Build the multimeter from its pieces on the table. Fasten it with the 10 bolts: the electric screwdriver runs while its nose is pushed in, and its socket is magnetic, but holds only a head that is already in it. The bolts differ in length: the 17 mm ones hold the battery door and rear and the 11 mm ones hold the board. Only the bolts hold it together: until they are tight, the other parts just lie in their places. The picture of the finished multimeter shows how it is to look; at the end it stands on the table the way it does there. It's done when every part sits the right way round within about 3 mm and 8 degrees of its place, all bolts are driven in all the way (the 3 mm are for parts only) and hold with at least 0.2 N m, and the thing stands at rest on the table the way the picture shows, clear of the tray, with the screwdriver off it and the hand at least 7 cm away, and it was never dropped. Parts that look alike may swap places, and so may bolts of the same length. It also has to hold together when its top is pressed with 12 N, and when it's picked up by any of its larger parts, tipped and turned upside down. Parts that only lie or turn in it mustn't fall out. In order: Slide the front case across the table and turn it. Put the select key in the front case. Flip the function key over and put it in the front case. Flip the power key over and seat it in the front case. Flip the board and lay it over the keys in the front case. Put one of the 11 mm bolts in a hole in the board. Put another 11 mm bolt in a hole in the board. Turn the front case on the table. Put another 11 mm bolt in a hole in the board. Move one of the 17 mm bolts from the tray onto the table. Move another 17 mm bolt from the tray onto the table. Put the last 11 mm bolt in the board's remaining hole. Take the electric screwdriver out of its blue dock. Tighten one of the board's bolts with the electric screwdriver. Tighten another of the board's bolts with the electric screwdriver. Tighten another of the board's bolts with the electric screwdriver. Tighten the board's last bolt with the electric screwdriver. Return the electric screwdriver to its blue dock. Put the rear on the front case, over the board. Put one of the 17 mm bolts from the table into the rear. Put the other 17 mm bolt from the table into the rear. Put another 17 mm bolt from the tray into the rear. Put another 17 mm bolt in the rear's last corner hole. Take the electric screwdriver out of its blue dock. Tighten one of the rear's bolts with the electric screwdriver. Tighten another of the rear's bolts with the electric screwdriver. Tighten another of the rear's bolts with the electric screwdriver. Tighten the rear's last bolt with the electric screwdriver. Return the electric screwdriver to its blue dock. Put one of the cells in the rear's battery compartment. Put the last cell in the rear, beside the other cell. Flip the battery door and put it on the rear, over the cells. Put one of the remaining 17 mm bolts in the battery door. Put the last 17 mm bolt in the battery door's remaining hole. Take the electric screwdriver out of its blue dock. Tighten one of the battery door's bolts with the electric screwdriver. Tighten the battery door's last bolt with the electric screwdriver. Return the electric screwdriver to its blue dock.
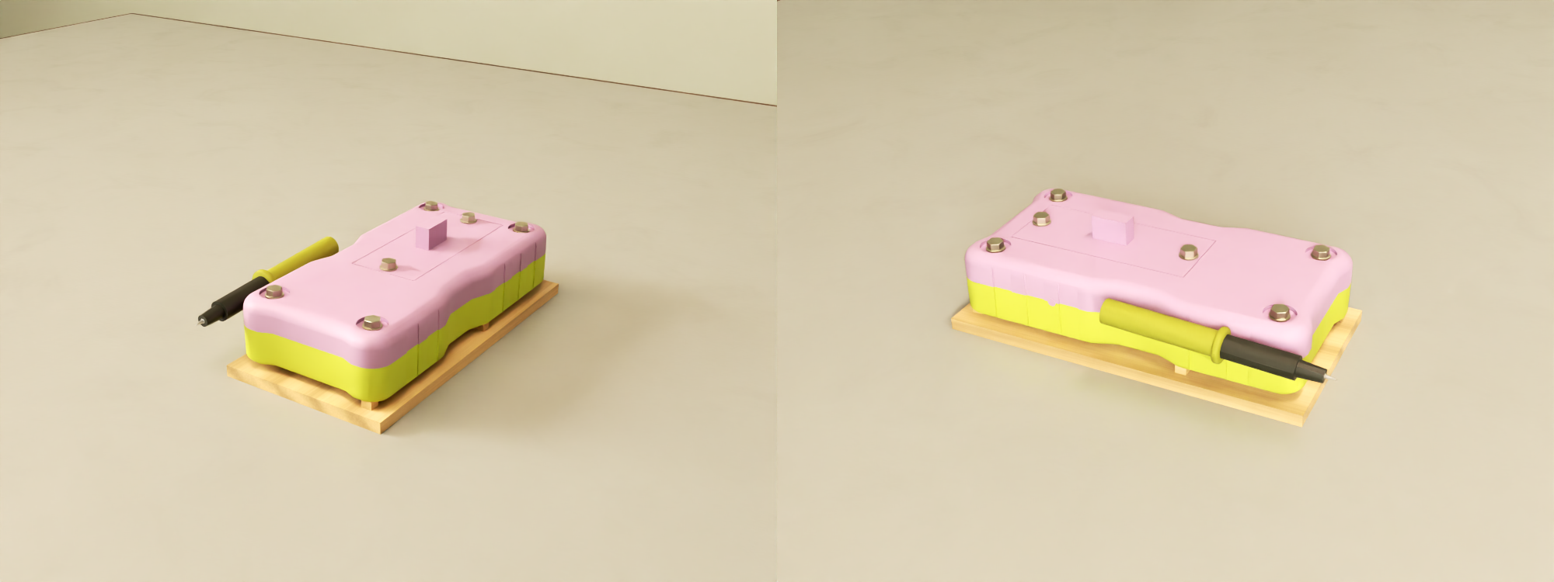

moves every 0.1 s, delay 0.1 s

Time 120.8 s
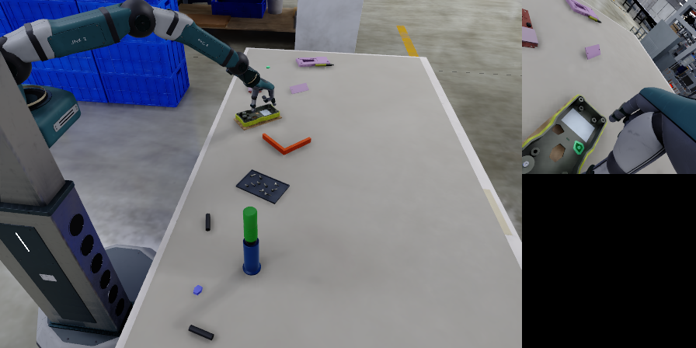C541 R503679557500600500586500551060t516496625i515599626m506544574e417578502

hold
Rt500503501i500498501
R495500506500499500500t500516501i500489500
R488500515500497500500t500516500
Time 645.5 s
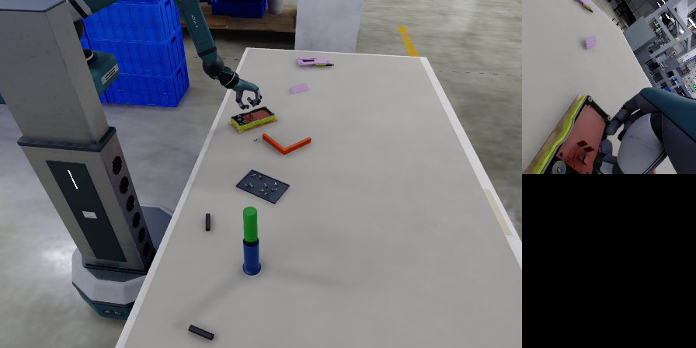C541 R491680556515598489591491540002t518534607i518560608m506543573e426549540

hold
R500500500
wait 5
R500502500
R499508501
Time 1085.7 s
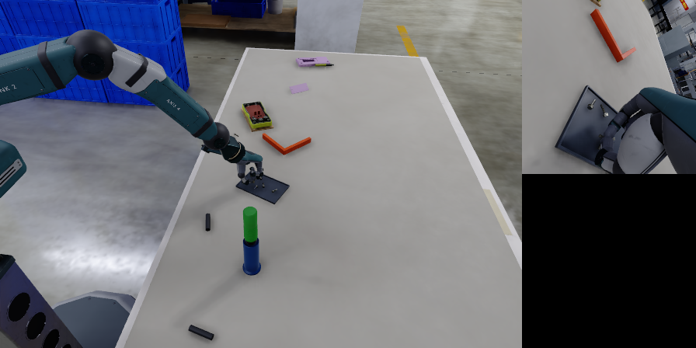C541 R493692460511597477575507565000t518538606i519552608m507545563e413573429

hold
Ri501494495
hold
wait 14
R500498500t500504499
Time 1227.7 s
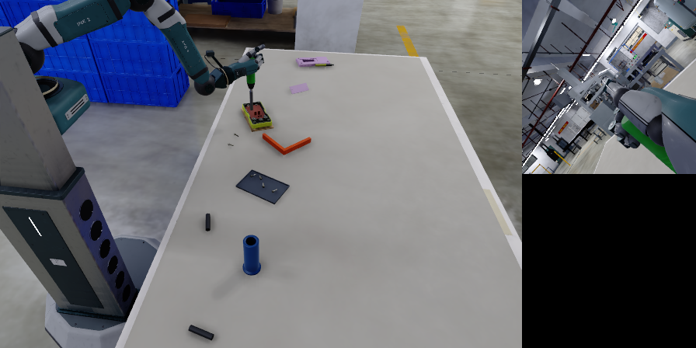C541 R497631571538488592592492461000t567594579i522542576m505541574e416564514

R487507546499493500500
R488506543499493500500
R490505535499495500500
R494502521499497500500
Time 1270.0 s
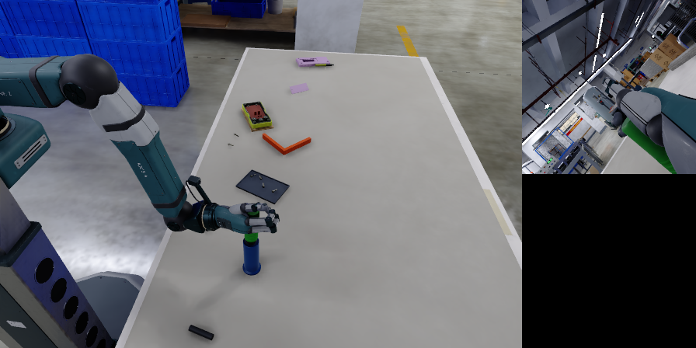C541 R507644391590485540539488409000t564596580i523567596m505567602e420575403

Rm500506504
Ri500509505m500511506
hold
hold
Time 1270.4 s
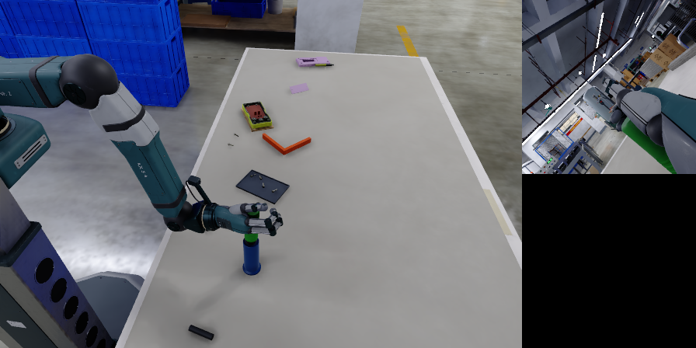C541 R507644391590485540539488409000t565596580i523577603m505580610e420575403

hold
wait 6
R500500499500500501500
R499500498501500504500
R498499497502501506500
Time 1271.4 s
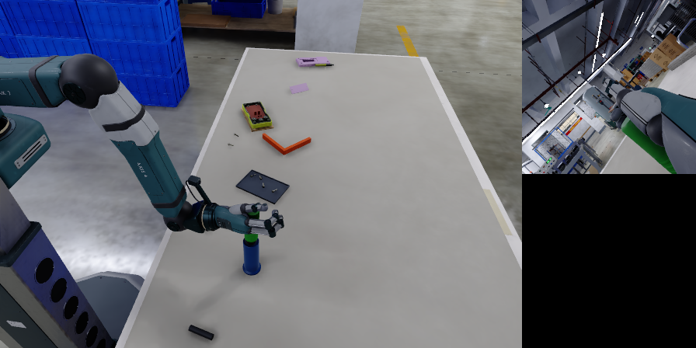C541 R507644391590485540539488409000t565596580i523580604m505584611e420575403

R497498497502501507500
R497499497502501507500
R498499496502501507500
R496499492501502506500
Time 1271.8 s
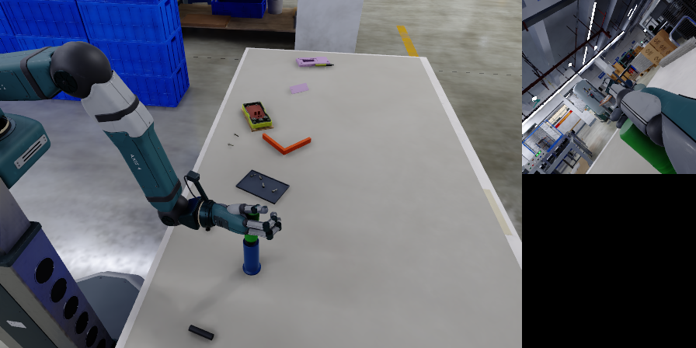C541 R505644389592493539539496408000t564596580i523580604m505584611e419569403

R491499483501503506500
R484499473501505505500
R477500465501507503500
R476495465501507501500
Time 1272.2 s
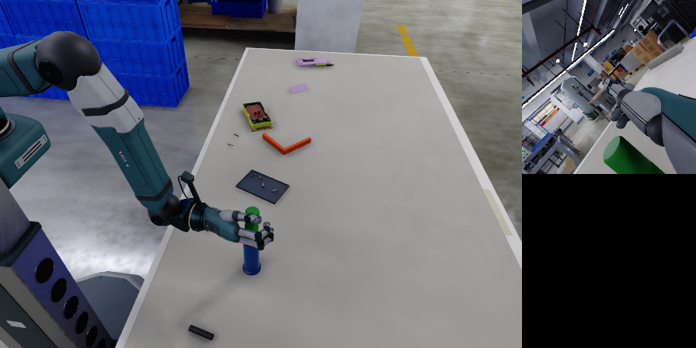C541 R501644381594500534534500406000t565596580i523580604m505584611e416563399

R478483469500506500500
R483473478500505500500
R490469487
R496475494
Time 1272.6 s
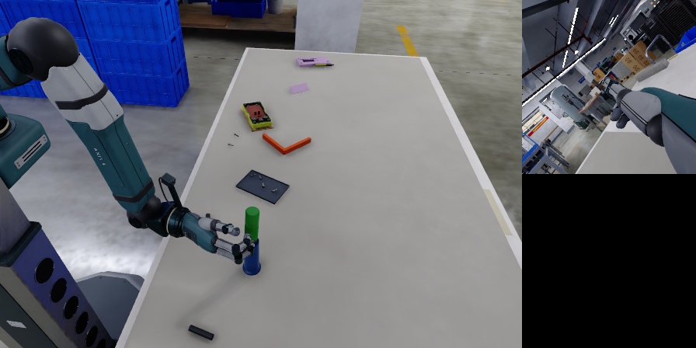C541 R492636370597500526526501403000t564596580i523580604m505584611e411556394

R499487498
hold
hold
hold
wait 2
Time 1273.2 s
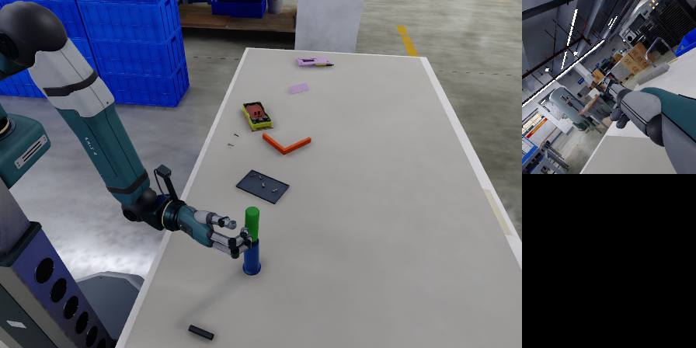C541 R492631369597500525525501403000t564596580i523580604m505584611e408550394

hold
hold
hold
hold
R500499500500500500500
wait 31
Rt505494504i500502505m500498499
Rt512469520i498509515m499488496
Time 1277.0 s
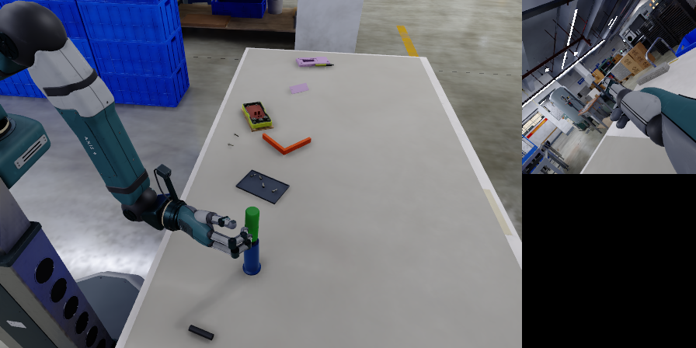C541 R492631369597500525525501403000t565596580i523580605m505584611e408550394

Rt500438537i495518518m500469482
Rt466415539i494517513m501466471
Rt447424524i495513504m502476471
Rt455456508m501490483
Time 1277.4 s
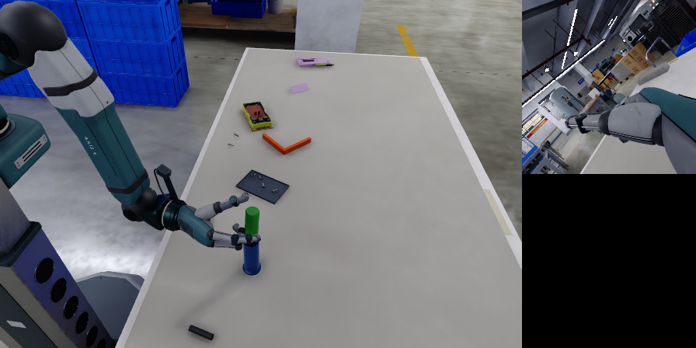C541 R492631369597500525525501403038t554523623i517602624m505550587e408550394

Rt478476497i499502499m500497493
Rt488490497m500499497
Rm500499498
R500500500t495498499
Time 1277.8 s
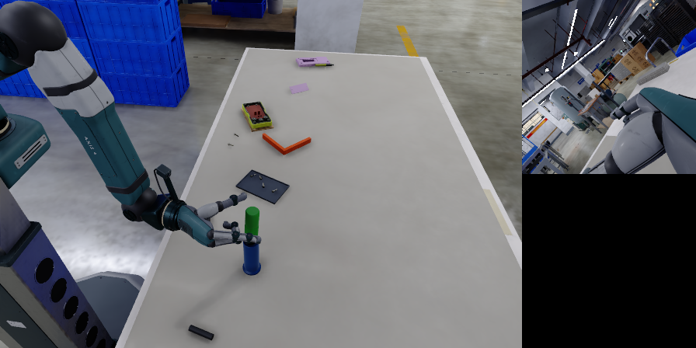C541 R492631369597500525525501403069t520490624i516602625m506544576e408550394

hold
R500498503499500500500
R500492512497498503500
R501488524495496506500
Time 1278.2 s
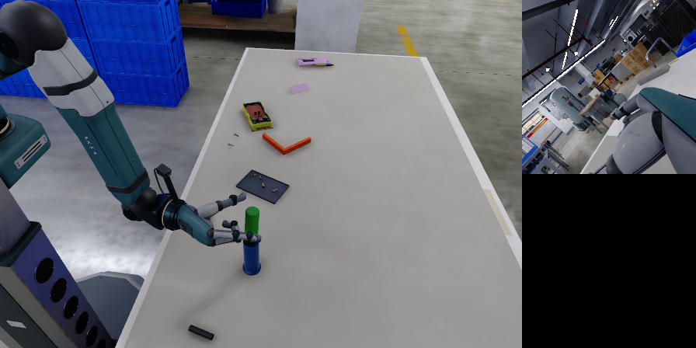C541 R492631369597500525525500403069t515488623i516601625m506544574e408550394

R502490537492493510500
R503495546489491512500
R505497549488490512500
R505497549488489512500
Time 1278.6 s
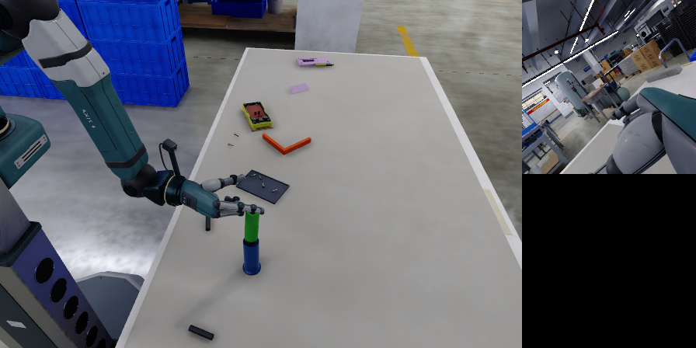C541 R493628385592518534536492407069t515488623i516601625m506544574e406542401

R504497549489489512500
R503498549488489511500
R503498548488488510500
R504498548488488510500
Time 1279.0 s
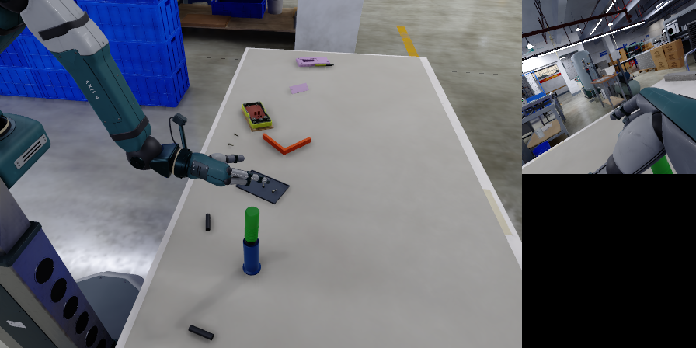C541 R494628402583537542549485414069t515488623i516601625m506544574e402534410

R504498548488488510500
R504498547488487509500
R504498547488487509500
R504497546488487508500
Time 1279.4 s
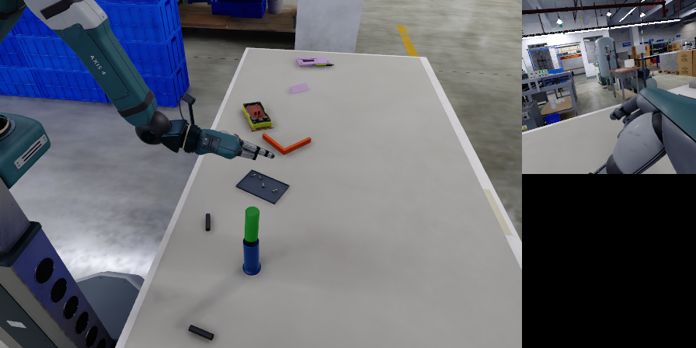C541 R495628424567557547568479429069t515488623i516601625m506544574e399529419

R504498546488486508500
R504498546488486507500
R504498545488486507500
R504498545488486507500
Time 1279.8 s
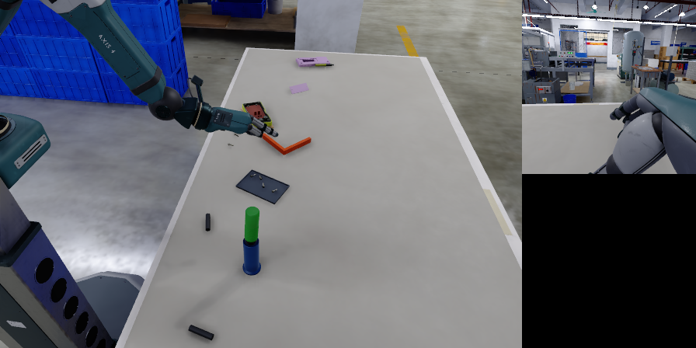C541 R497628442551572547582476448069t515488623i516601625m506544574e396527426

R503498545488486506500
R503498546488486506500
R504498546488485505500
R504498546488485505500
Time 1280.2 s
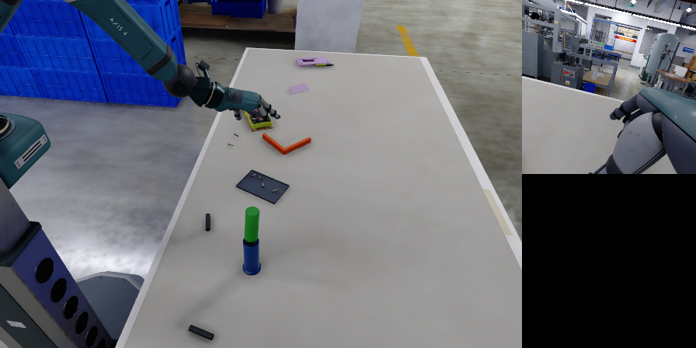C541 R498628461534584542593477470069t515488623i516601625m506544574e395526432

R503499545488485505500
R503499545489485505500
R503499545489485504500
R503499545489485503500
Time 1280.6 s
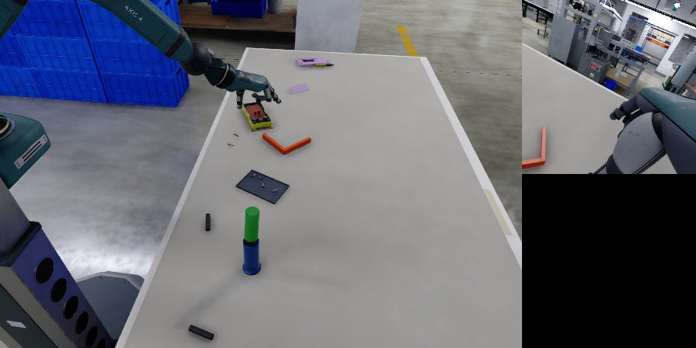C541 R499628478520592533598481494070t515488623i516601625m506544574e396528439

R503499545489485503500
R503499546489485504500
R503499546489484503500
R503499546489484503500
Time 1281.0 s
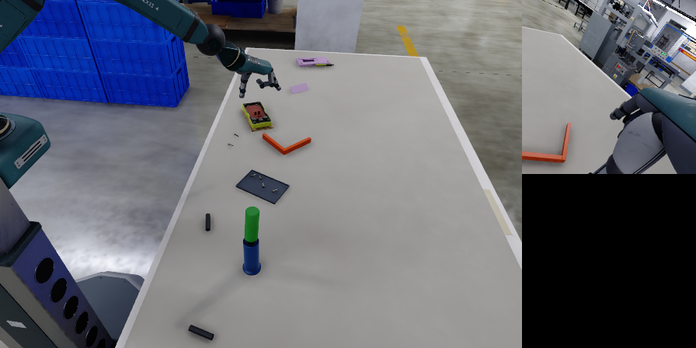C541 R500628496509598520597488519070t515488623i516601625m506544574e399534447

R503499546490484503500
R502499545490485503500
R501500543491485502500
R501500536492487501500
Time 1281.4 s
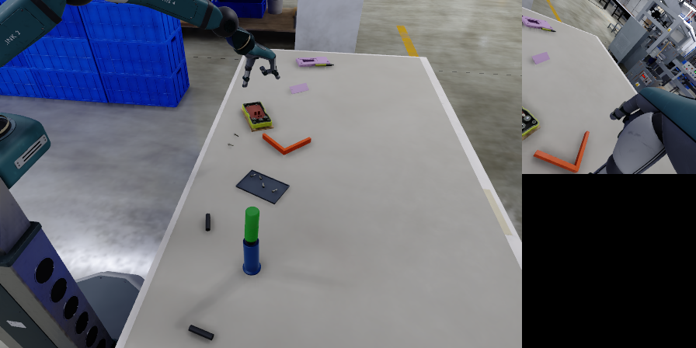C541 R502628514501600506591497541070t515488623i516601625m506544574e403544456

R500500520496493501500
R499499507
hold
hold
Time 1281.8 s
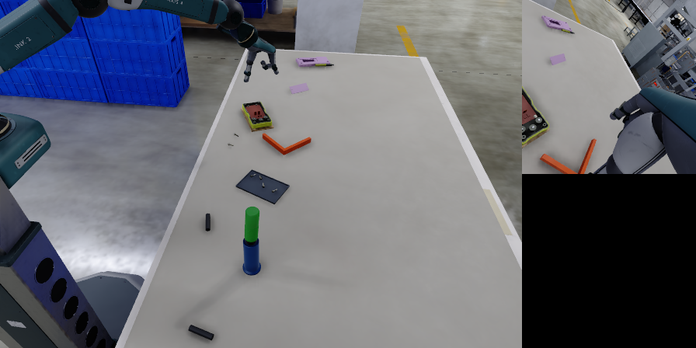C541 R502628521499600500587500550070t515488623i516601625m506544574e405552461

hold
B507500500
B521500500
B537500501
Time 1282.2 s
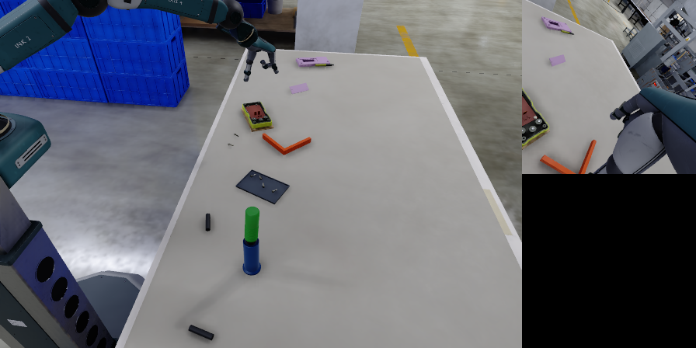C541 R502627522500600501587500549070t515488623i516601625m506544574e405551462

B549500501
R500501503 B554500501
R500500500 B552500501
B544500501
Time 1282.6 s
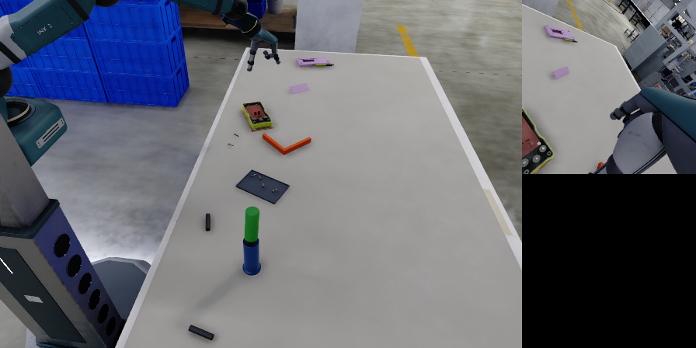C541 R504628544500600501587500550070t515488623i516601625m506544574e407551480

R501500498 B529500500
B513500500
hold
hold
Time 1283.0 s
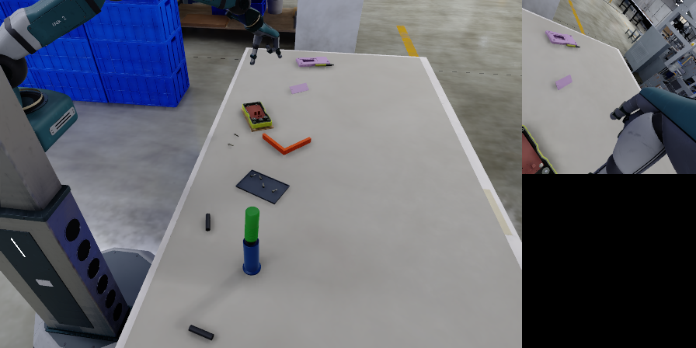C541 R506628554500600500587500550070t515488623i516601625m506544574e409552493

hold
hold
hold
R499499499
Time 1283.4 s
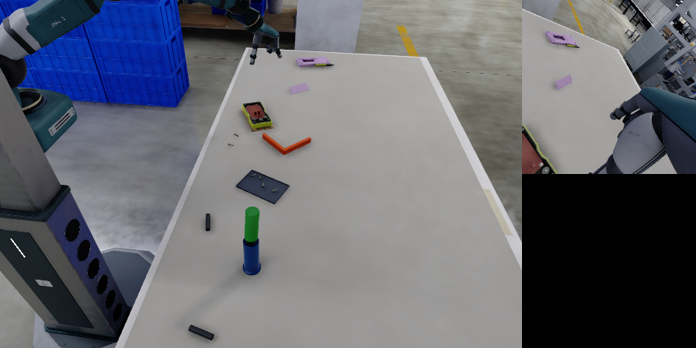C541 R506628554500600500587500550070t515488623i516602625m506544574e409552493

hold
hold
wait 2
R500505500
R500518500
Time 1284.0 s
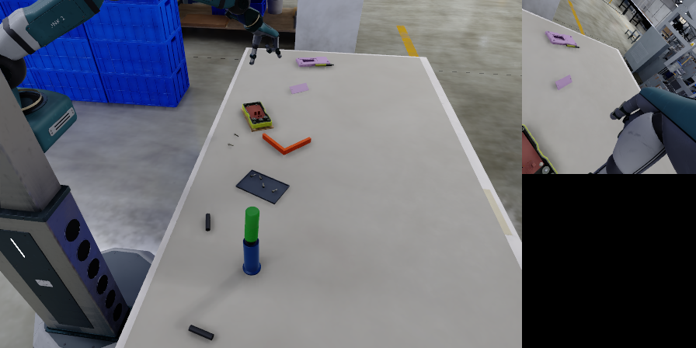C541 R506628553500600501587500550070t515488623i516602625m506544574e409551493

R500531499
R500542499
R500547500
R499550500
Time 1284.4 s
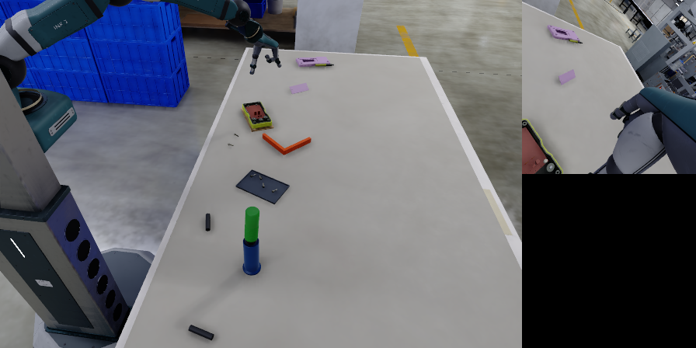C541 R506639553500600500587500550070t515488623i516602625m506544574e411556494

R499549499
R500549498
R500549498
R500549499
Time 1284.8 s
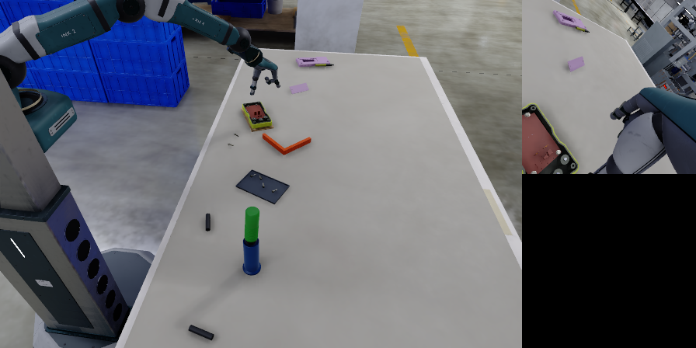C541 R506657553500600500587500550070t515488623i516602625m506544574e414567496

R500545500
R500538500i500504499
R500527500
R500514500
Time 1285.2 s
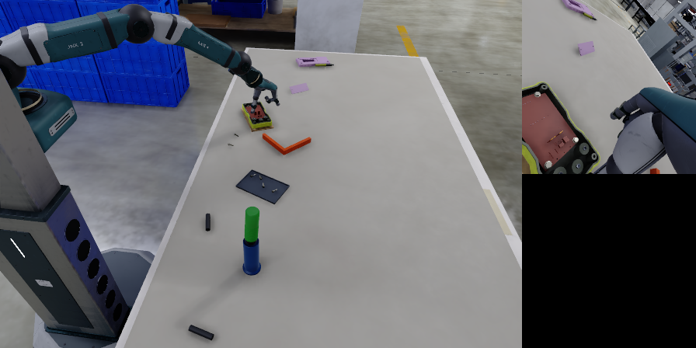C541 R506678553499600500587500550070t515488623i516603625m506544574e417581497

hold
hold
hold
hold
hold
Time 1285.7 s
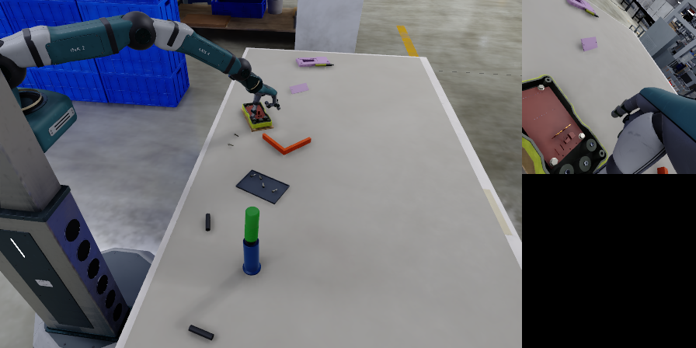C541 R506682553500600500587500550072t515488623i516606624m506544574e417584497

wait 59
R501500497500501500500t500503501
R505499485500503500500i500497501
R510498470500505500500t500507501i500496501
R514498457501507500500t500506501i500493502
R516497451501509500500t500508502i500491502m500500499
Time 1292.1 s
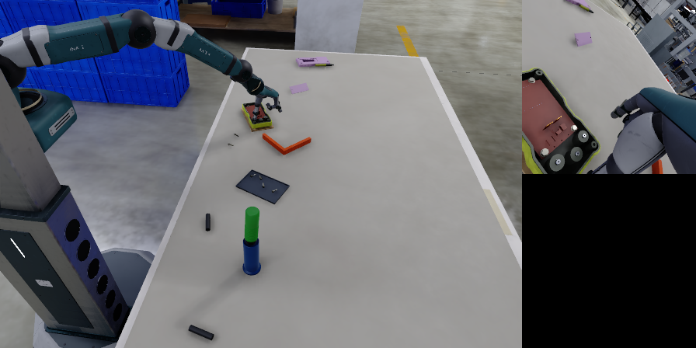C541 R508682547500600501589500546066t515492624i516603625m506544574e418582494

R517498449501509501500t500518502i500481503m500500497
R517497448500509501500t500520502i500480502
R516498447500509501500t501526499i501475500m500500497
R516497447501509500500t501520498i501481498m500500497
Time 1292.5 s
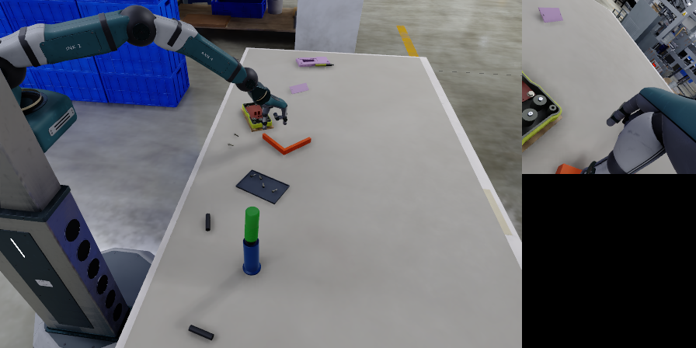C541 R514681526499600502594500535040t515509626i516584628m506544572e422577485

R516498447501509500500t501524493i502476492m500500497
R516498447501509500500t499498499i499502498m500499503
R515498450500509500500t499485501i498516501
R514498456500508500500t499482502
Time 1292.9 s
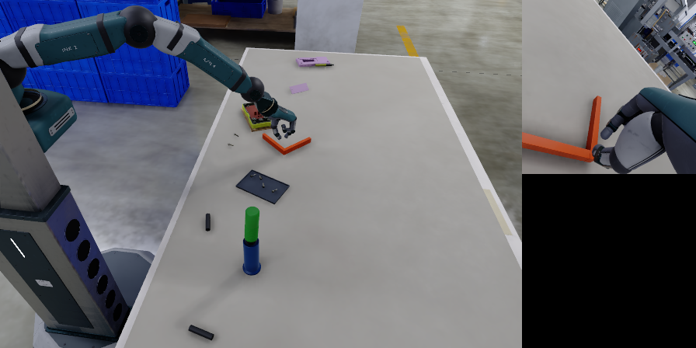C541 R521680505500600503598500522004t516533622i517560623m506543570e424575476

R509499472500505500500m500501502
hold
R500500498
hold
